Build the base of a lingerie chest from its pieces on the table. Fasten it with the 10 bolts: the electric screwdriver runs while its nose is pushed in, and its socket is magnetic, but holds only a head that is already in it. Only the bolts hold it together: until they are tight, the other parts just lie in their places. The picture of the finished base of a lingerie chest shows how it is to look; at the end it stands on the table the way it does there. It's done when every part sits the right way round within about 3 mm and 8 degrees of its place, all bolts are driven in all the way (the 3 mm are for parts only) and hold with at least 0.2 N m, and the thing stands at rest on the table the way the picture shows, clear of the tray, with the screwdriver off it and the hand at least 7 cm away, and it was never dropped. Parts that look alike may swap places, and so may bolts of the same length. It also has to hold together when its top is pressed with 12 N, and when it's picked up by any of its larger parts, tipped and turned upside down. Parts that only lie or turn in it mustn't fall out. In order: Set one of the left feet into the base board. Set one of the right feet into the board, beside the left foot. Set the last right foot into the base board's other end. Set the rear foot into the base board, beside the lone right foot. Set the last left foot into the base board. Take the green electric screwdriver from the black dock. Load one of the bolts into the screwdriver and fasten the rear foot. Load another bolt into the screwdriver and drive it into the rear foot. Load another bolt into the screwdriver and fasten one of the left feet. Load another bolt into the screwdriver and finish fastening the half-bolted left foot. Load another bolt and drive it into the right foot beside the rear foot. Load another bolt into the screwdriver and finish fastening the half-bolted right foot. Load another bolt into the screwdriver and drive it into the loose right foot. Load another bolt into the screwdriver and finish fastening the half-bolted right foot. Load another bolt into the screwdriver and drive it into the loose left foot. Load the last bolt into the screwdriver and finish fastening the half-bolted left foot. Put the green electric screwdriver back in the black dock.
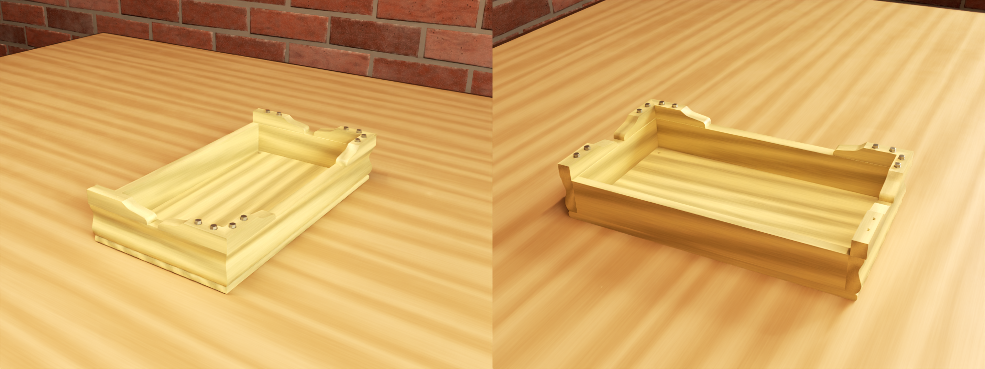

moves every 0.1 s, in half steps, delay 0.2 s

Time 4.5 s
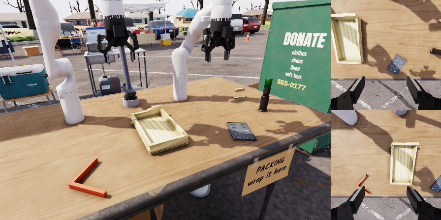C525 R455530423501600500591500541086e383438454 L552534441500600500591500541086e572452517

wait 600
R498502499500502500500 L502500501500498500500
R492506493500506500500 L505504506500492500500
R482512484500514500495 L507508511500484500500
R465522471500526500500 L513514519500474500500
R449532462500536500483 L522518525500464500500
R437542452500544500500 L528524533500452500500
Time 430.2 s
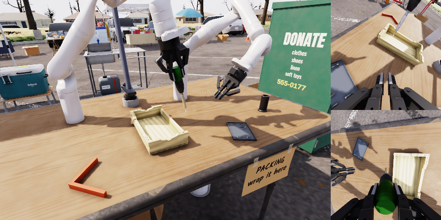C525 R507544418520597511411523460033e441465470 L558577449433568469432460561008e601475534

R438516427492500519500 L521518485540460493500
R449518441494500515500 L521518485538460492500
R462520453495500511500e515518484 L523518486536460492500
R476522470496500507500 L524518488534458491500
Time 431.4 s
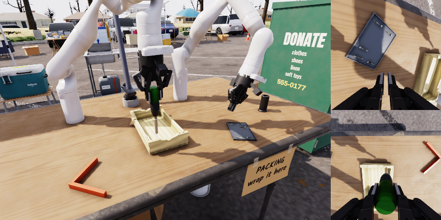C525 R487555394500600502409500459033e448472460 L572589441464592484420461454008e571458497

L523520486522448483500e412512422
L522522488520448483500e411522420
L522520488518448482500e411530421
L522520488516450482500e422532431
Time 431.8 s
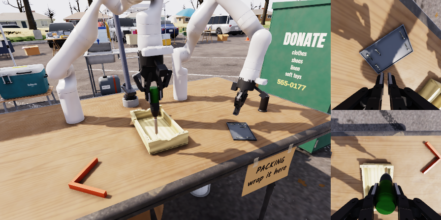C525 R487555394500600502409500459033e448472460 L578593437479597491446481418008e554459481

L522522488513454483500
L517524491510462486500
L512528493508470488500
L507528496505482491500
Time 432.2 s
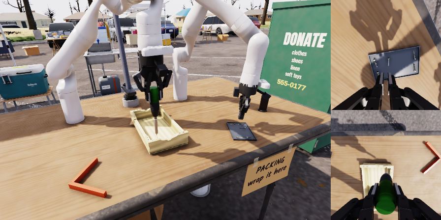C525 R487555394500600502409500459033e448472460 L583598434493600497478496403008e538465467

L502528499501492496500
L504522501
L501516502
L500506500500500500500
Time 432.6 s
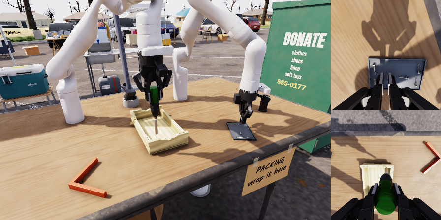C525 R487555394500600502409500459033e448472460 L585603433499600500493500400008e535470461

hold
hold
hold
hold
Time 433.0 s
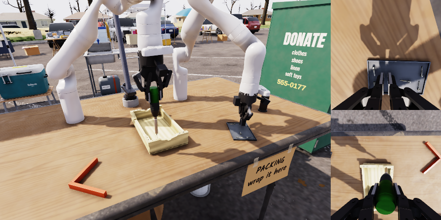C525 R487555394500600502409500459033e448472460 L585606433499600501493500400008e536471460

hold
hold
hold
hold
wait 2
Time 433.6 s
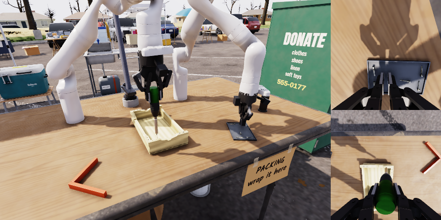C525 R487555394500600502409500459033e448472460 L585605433499600500493500400008e536471460

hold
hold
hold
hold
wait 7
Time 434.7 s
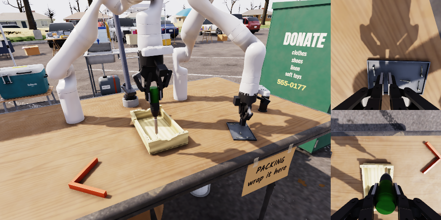C525 R487555394500600502409500459033e448472460 L585605433499600500493500400008e536471460

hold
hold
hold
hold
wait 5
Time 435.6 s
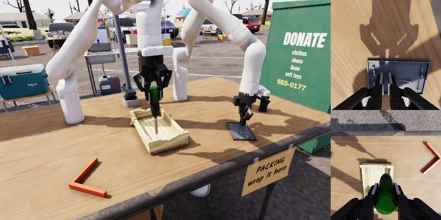C525 R487555394500600502409500459033e448472460 L585605433499600500493500400008e536471460

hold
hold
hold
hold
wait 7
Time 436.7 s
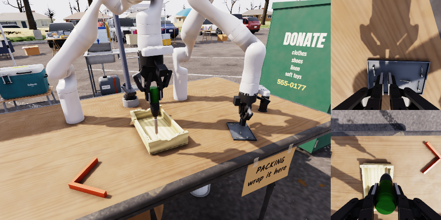C525 R487555394500600502409500459033e448472460 L585605433499600500493500400008e536471460

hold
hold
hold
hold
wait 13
